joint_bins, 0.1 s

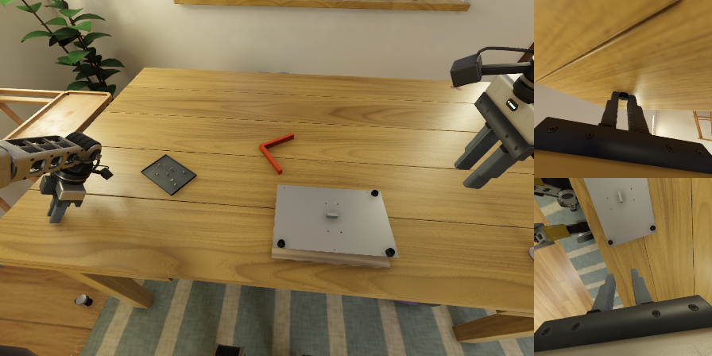R joints 78 64 -62 119 -85 108 -31, 370 -270 282, 0 0 -100, 100 -8 0, 27. L joints 66 47 -107 41 -108 87 -41, 372 585 16, -51 49 -71, -70 -72 0, 16. Torso joints 426. Base. Head 5 50. Camera 117 7 534, 64 6 -77, 10 -100 0

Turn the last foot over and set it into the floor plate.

128 128 128 128 128 128 128 63 131 139 131 144 128 122 137 0 128 128 128 128 128 128
